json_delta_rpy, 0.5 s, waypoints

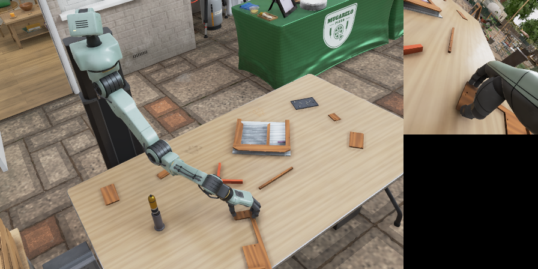R 724 322 24, 1 0 -100, 34 94 1, 67, tips 19 16 149, 27 100 150, 5 104 150, -16 98 145. Base. Camera 1614 -219 1331, -72 31 -63, 47 88 -10

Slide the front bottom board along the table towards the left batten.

{"arm": {"position": {"x": -42.6, "y": -4.4, "z": -2.2}, "rotation": {"roll": -0.1, "pitch": 0.6, "yaw": 13.5}, "grip": 0.45, "thumb": {"thumb_x": 2.8, "thumb_y": 25.1, "thumb_z": -4.0}, "index": {"index_x": 0.0, "index_y": -13.0, "index_z": -1.0}, "middle": {"middle_x": 0.3, "middle_y": -11.1, "middle_z": -1.5}, "ring": {"ring_x": 0.0, "ring_y": -0.2, "ring_z": 0.0}}, "base": {"forward": 0.2, "left": 0.0, "turn_left": 0.0}}
